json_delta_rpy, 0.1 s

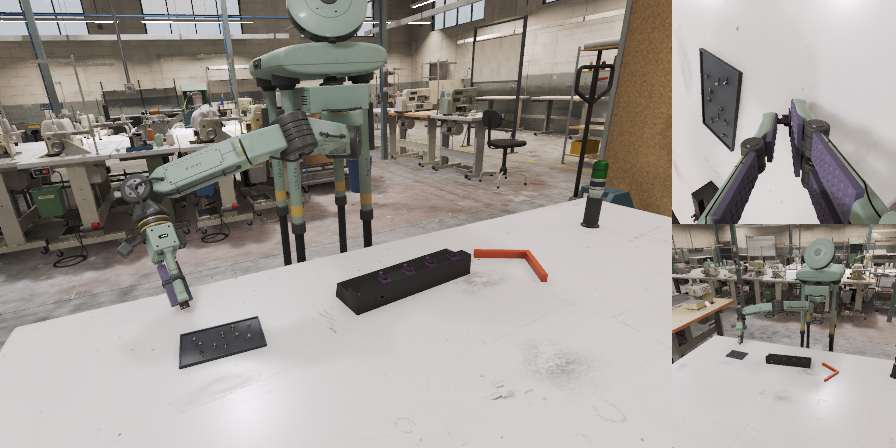R 595 -550 37, 59 15 -79, -77 -20 -61, 12. Base. Camera 1373 -503 429, -87 35 -34, 39 92 -6

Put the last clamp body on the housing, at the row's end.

{"arm": {"position": {"x": 0.5, "y": 0.7, "z": -2.1}, "grip": 0.06}}
